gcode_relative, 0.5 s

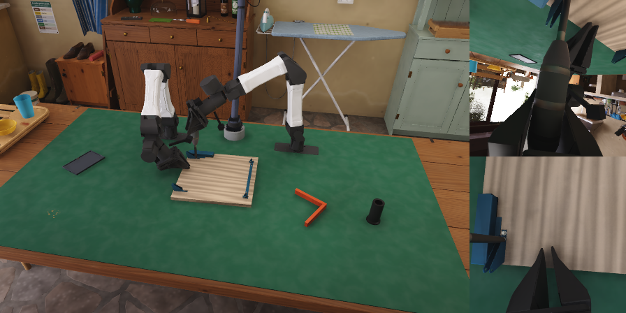R 313 -139 28, -14 48 -87, 96 27 -1, 12. L 247 -143 160, 41 -77 -49, 88 47 0, 35. Camera 1441 267 916, -80 -15 -58, -18 98 0

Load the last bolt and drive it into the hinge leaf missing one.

T2 G91 G1 X-0.2 Y1.1 Z15.8 A0.3 B0.2 C0.3 S24.8
